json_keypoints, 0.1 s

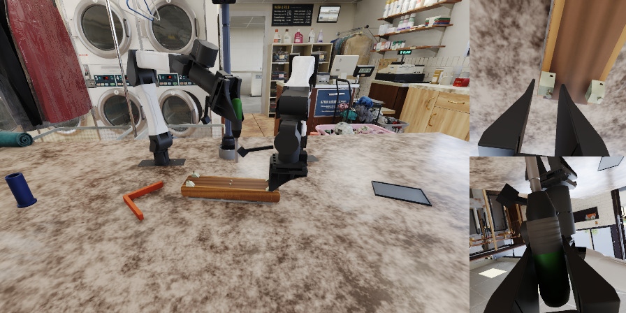R 311 23 1013, 53 72 -45, -81 59 0, 33. L 378 120 824, 0 1 -100, -98 18 0, 30. Camera 922 -11 1167, -91 4 -41, 5 100 -1
{"right": {"points": [247.4, -63.8, 1067.0, 332.1, 7.1, 1013.2, 289.7, 38.3, 1013.4]}, "left": {"points": [377.9, 119.2, 944.2, 353.3, 124.5, 824.3, 402.3, 115.4, 824.2]}}

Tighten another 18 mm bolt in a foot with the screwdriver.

{"right": {"points": [247.5, -63.7, 1067.2, 328.2, 10.2, 1013.4, 293.8, 35.5, 1013.6]}, "left": {"points": [377.7, 119.3, 953.3, 353.1, 124.6, 833.3, 402.1, 115.5, 833.2]}}
